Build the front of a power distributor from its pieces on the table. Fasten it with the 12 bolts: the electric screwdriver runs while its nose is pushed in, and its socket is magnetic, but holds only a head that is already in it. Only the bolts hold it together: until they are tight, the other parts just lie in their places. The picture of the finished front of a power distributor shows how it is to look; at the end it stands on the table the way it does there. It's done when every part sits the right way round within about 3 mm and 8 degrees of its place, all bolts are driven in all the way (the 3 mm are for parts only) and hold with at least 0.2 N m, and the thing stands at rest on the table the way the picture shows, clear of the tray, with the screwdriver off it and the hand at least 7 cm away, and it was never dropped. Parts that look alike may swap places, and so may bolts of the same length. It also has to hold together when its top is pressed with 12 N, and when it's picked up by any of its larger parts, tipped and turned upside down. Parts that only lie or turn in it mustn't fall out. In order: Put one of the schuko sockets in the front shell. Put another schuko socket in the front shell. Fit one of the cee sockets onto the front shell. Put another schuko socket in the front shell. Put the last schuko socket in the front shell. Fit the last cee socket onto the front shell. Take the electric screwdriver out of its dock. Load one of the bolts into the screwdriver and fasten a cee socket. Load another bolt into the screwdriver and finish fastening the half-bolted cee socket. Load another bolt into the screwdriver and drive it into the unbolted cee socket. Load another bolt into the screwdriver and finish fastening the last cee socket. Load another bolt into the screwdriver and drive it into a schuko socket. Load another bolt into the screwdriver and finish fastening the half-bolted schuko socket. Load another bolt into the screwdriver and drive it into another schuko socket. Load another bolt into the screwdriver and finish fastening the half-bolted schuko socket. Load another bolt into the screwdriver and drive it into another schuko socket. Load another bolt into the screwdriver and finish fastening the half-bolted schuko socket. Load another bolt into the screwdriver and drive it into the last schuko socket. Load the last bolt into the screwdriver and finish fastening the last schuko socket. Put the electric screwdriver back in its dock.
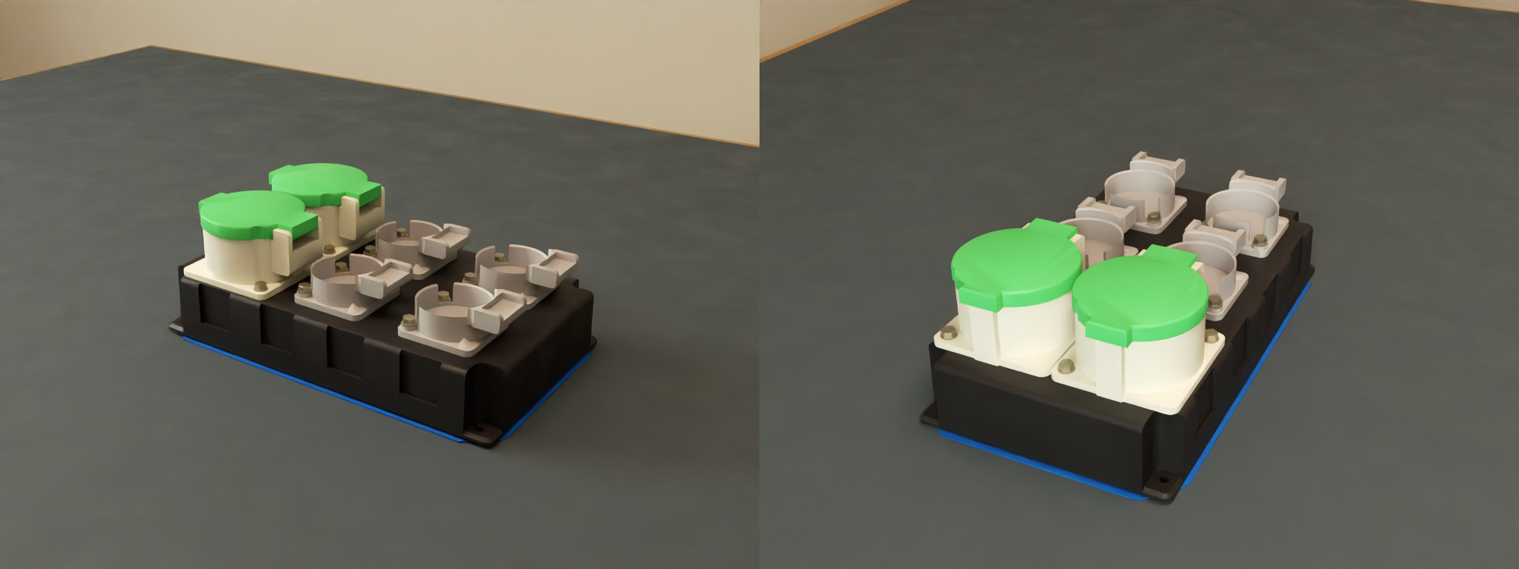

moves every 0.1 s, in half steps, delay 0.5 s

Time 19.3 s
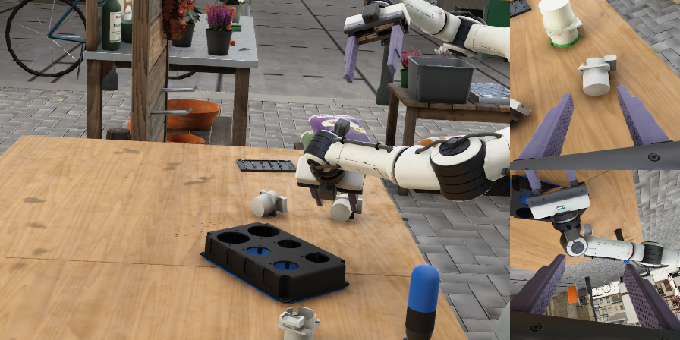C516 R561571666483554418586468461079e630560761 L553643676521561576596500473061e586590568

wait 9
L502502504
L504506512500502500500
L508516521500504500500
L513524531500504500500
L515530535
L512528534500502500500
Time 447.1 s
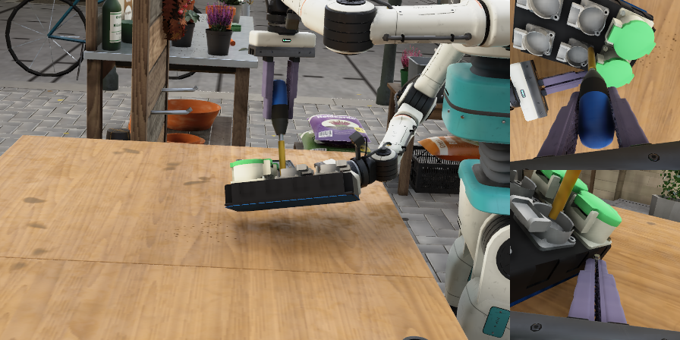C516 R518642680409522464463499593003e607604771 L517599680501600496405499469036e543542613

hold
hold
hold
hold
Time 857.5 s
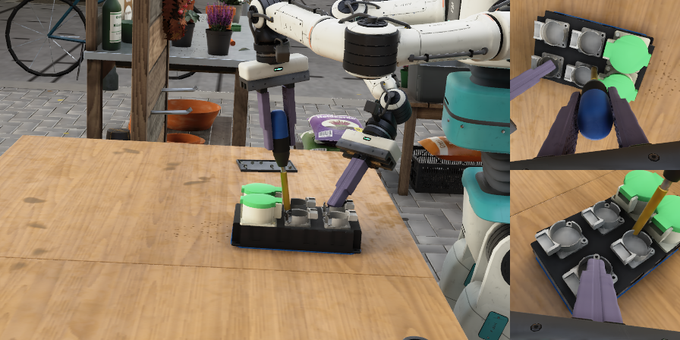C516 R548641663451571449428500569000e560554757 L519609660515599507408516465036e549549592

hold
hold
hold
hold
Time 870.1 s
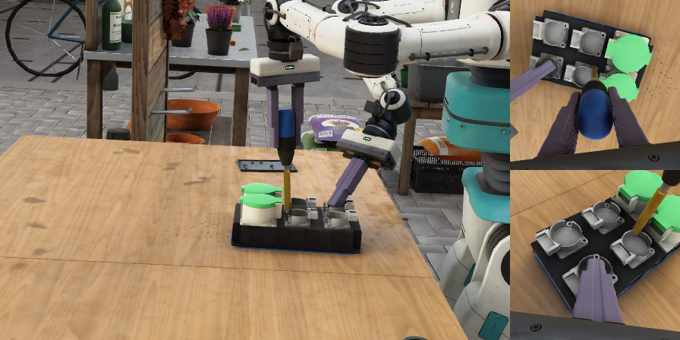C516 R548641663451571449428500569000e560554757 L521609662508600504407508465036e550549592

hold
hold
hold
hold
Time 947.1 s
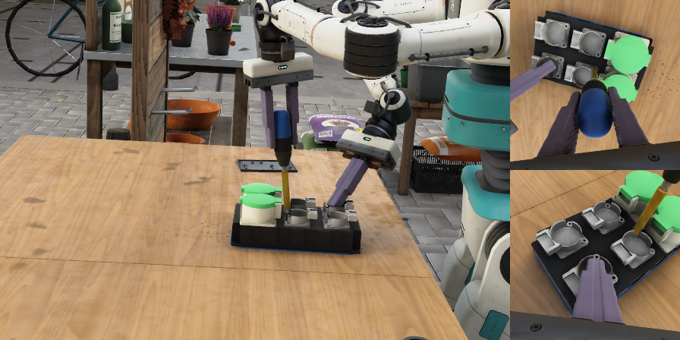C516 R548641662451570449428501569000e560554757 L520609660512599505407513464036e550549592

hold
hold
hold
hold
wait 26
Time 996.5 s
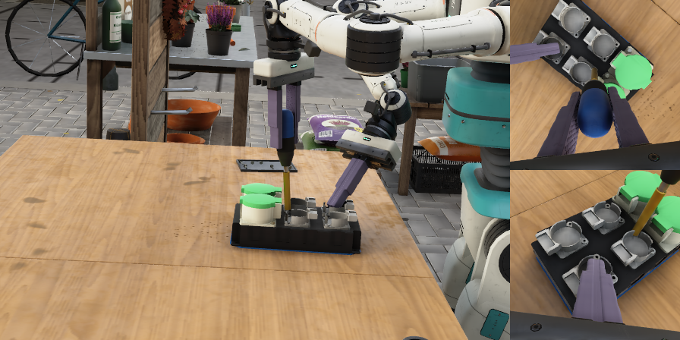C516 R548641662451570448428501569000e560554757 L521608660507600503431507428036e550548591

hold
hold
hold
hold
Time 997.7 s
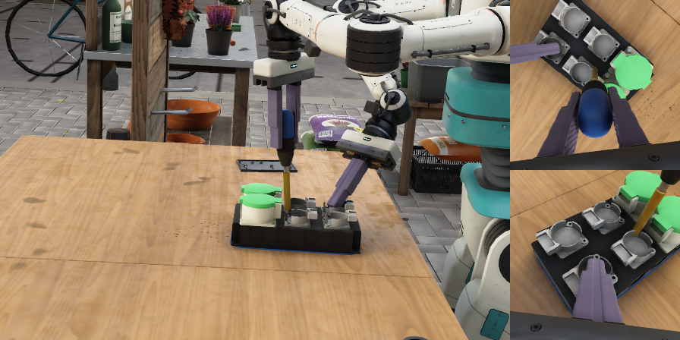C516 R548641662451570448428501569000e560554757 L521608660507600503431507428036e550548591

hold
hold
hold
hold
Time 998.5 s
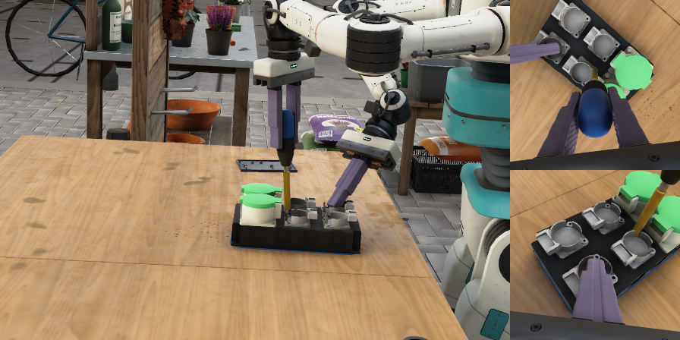C516 R548641662451570448428501569000e560554757 L521608660507600503431507428036e550548591

L499500498506500495500
L500500496509500496500
L500500496509498496500
L500498496511498495500
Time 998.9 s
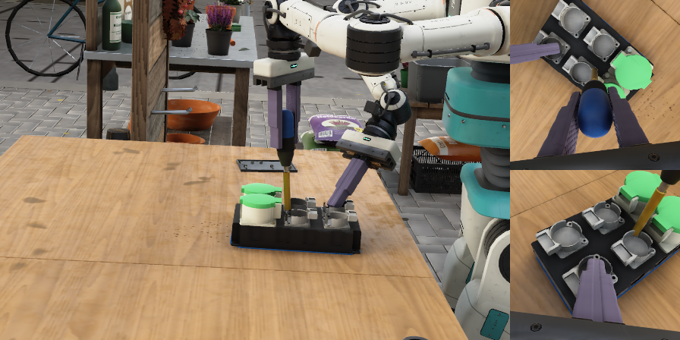C516 R548641662451570448428501569000e560554757 L521608660507600503431507428036e550548591

L498498496511500495500
hold
hold
hold
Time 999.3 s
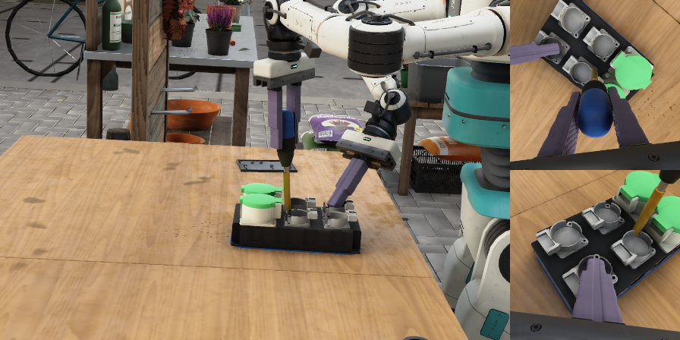C516 R548641662451570448428501569000e560554757 L521608659507600505431509428036e551548590

hold
hold
hold
hold
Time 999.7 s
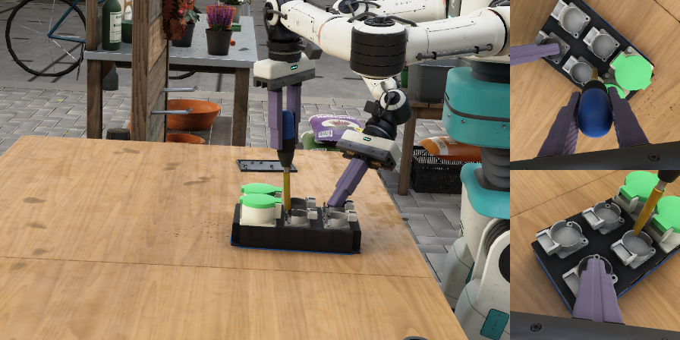C516 R548641662451570448428501569000e560554757 L521608659507600507431510428036e552548588

hold
hold
hold
hold
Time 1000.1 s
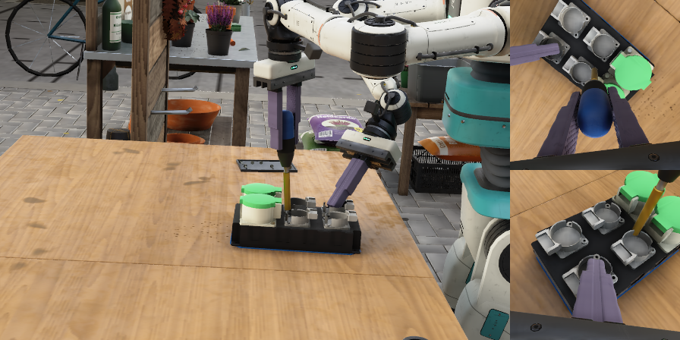C516 R548641662451570448428501569000e560554757 L521608659507600507431510428036e552548588

hold
hold
hold
hold
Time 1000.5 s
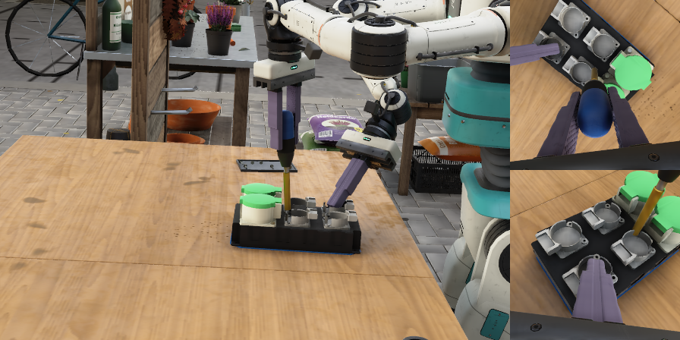C516 R548641662451570448428501569000e560554757 L521608659507599507431510428036e552548588

hold
hold
hold
hold
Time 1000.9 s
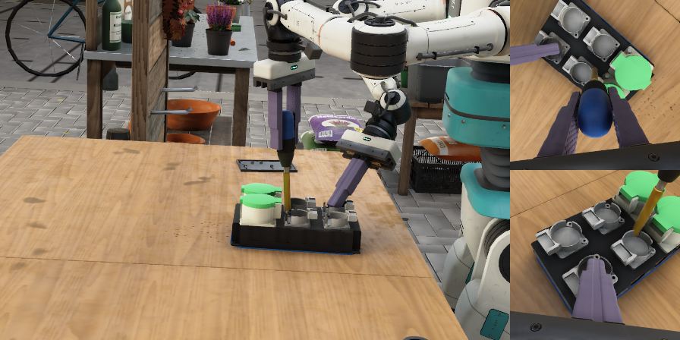C516 R548641662451570448428501569000e560554757 L521608659507599507431510428036e552548588

hold
hold
hold
hold
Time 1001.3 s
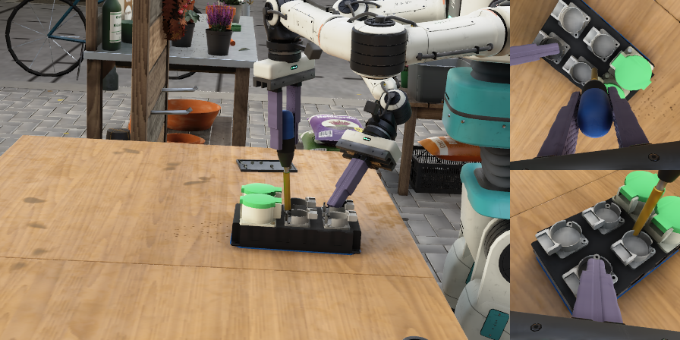C516 R548641662451570448428501569000e560554757 L521608659507599507431510428036e552548588

hold
hold
hold
hold
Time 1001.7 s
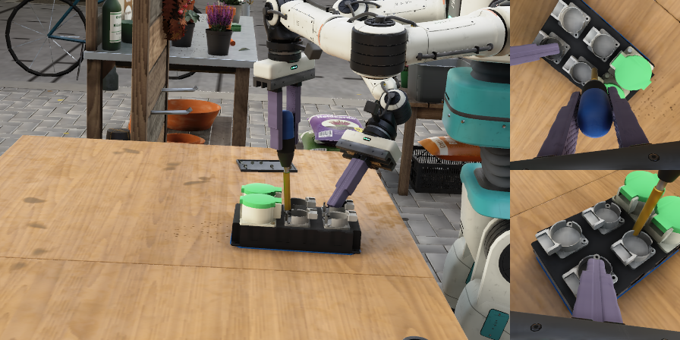C516 R548641662451570448428501569000e560554757 L521608659507599507431510428036e552548588

hold
hold
hold
hold
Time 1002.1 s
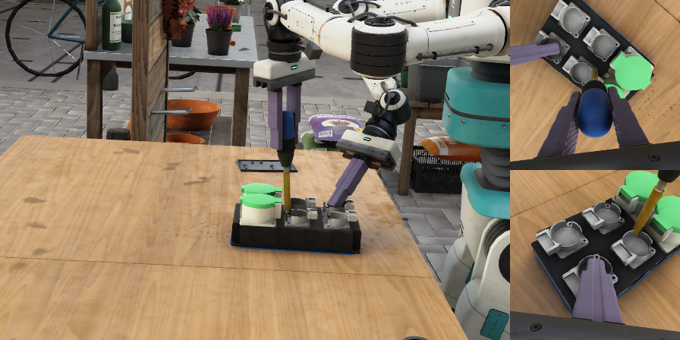C516 R548641662451570448428501569000e560554757 L521608659507599507431510428036e552548588

hold
hold
hold
hold
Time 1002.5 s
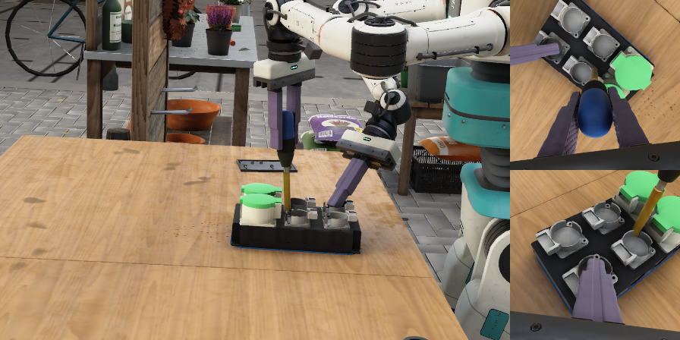C516 R548641662451570448428501569000e560554757 L521608659507599507431510428036e552548588

hold
L500498500509498496500
L503498496510498497500
L503498496511500499500
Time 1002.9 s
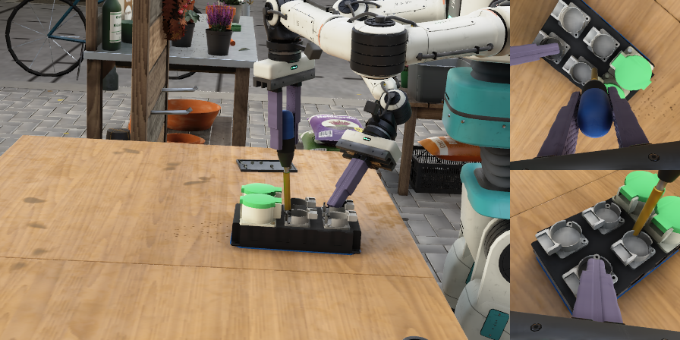C516 R548641662451570448428501569000e560554757 L521608659507599507431510428036e552548588

L503498496513500498500
hold
L501500497
hold
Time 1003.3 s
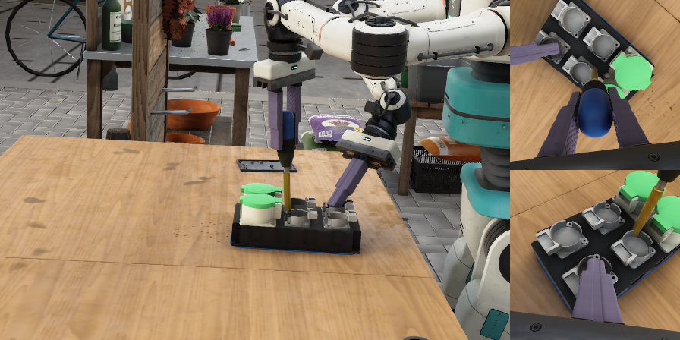C516 R548641662451570448428501569000e560554757 L521608658507599508431510428036e552549587

hold
hold
hold
hold
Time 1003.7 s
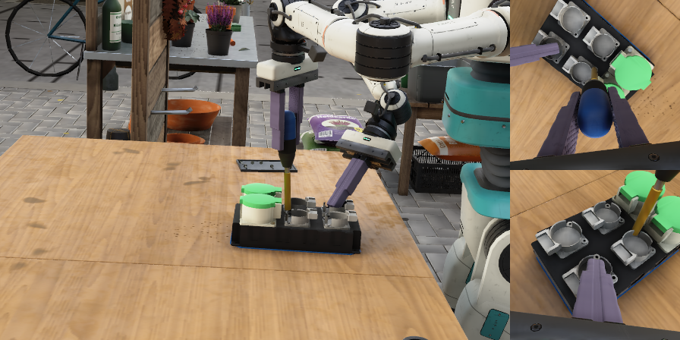C516 R548641662451570448428501569000e560554757 L521608658505599510431510429036e553549585

hold
hold
hold
hold
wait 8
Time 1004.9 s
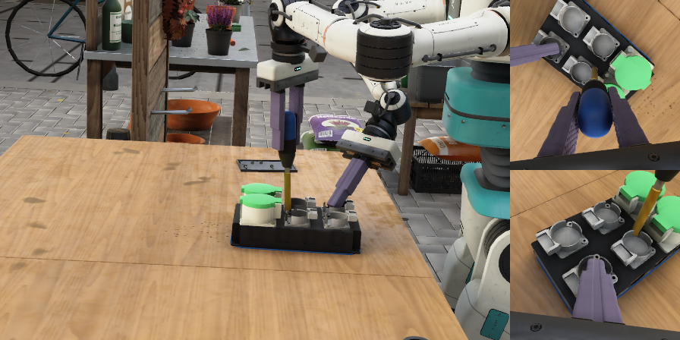C516 R548641662451570448428501569000e560554757 L521608658505599510431510428036e553549585

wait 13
L505498497511500499500
L507498496512498501500
L507498496512498501500
L505498497512500501500
hold
hold
hold
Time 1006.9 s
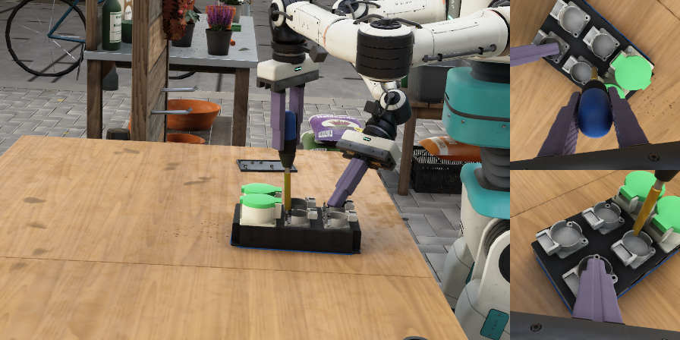C516 R548641662451570448428501569000e560554757 L522608658504599510431510429036e554549584

hold
hold
hold
hold
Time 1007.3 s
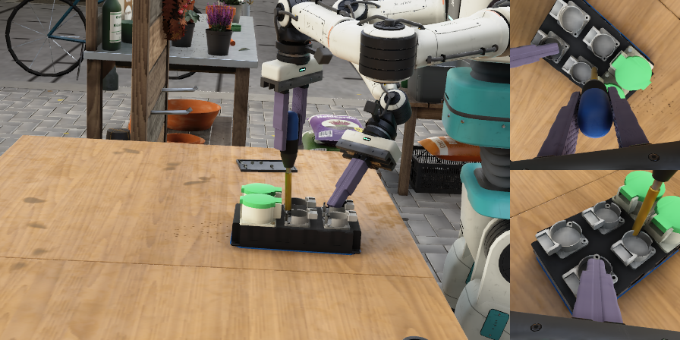C516 R548641662451570448428501569000e560554757 L522608657502599511431509428036e555549583

hold
hold
hold
hold
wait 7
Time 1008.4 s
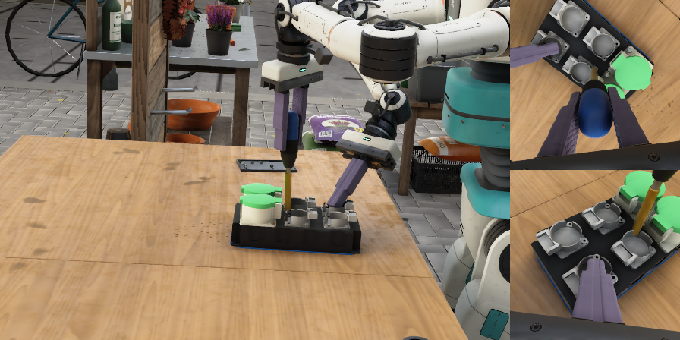C516 R548641662451570448428501569000e560554757 L522608657502599511431509428036e555549582

hold
hold
hold
hold
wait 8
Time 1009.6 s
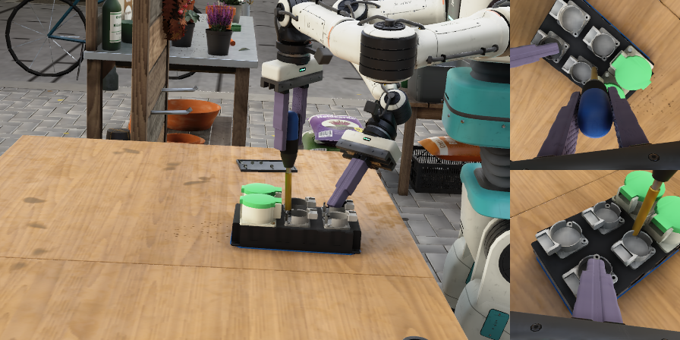C516 R548641662451570448428501569000e560554757 L522608657502599511431509429036e555549582

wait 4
L504498498511500499500
L508498498511500504500
L508498498512498505500
L508498498511498504500
hold
L505498497510500502500
L505498497
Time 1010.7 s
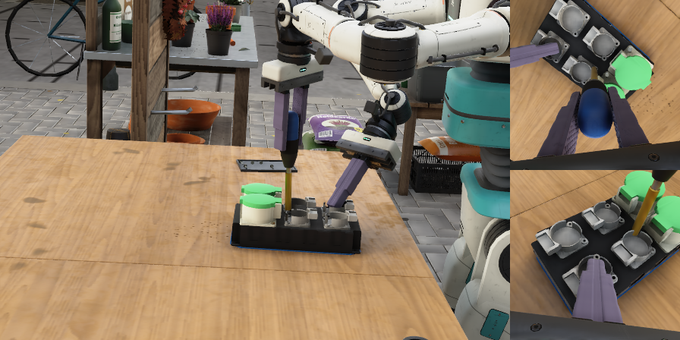C516 R548641662451570448428501569000e560554757 L523608657501599512431509429036e555549582

hold
hold
hold
hold
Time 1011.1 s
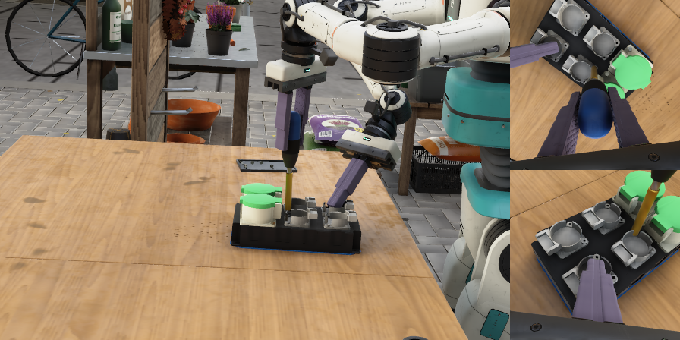C516 R548641662451570448428501569000e560554757 L523608657498599512431508428036e556549581

L505498497
hold
hold
hold
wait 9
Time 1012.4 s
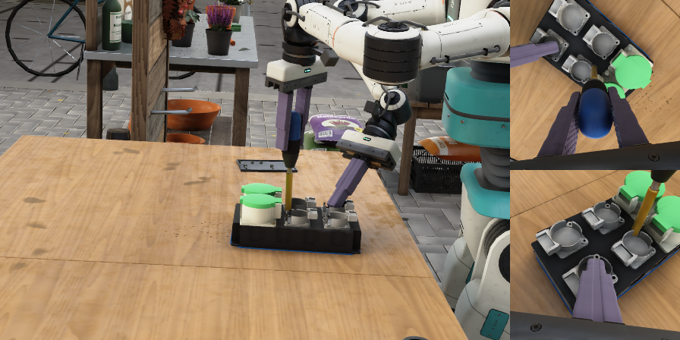C516 R548641662451570448428501569000e560554757 L523608657498599513431508428036e556549580

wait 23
L504498496
L503496492512500496500
L499496489513500494500
L499496489514500493500
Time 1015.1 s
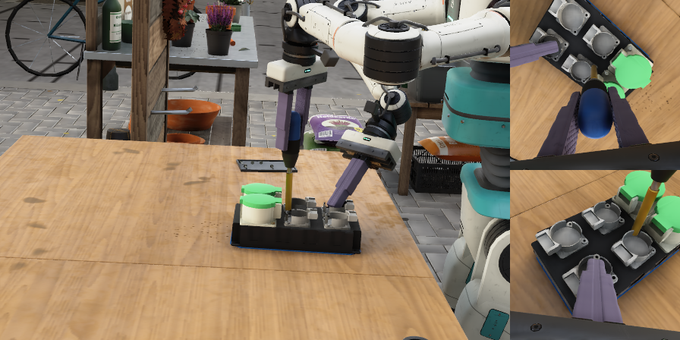C516 R548641662451570448428501569000e560554757 L523608657498599513431508428036e556549580

L498496487514500493500
L497494486516500492500
L496494484515498490500
L496492484517498489500
L496492484517500489500
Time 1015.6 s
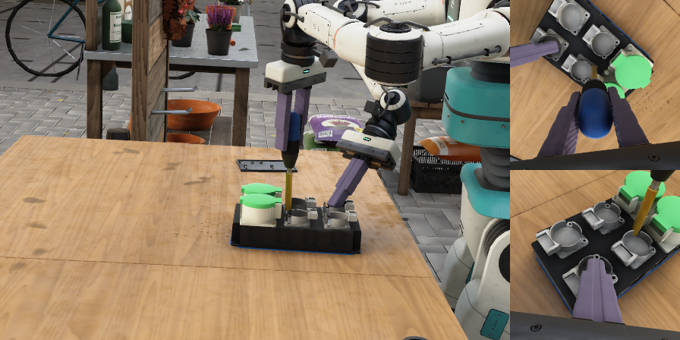C516 R548641662451570448428501569000e560554757 L523608657499599515431510428036e557550580

L496492487514500488500
L495492489512498488500
L495492494507500488500
L494492496507500488500
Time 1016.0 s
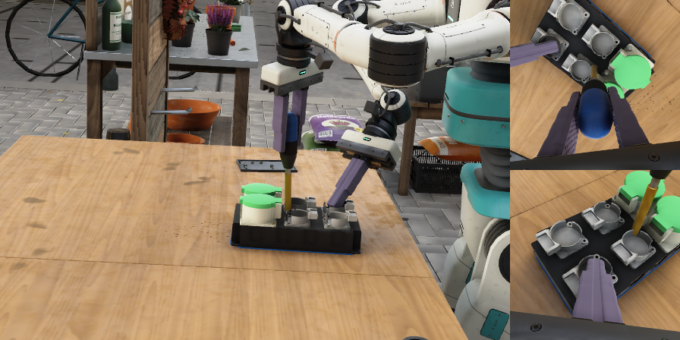C516 R548641662451570448428501569000e560554757 L522608656501598518431514429036e558550578

L495492498505500487500
L494492501503500487500
L494492501503502487500
L494492501503502487500
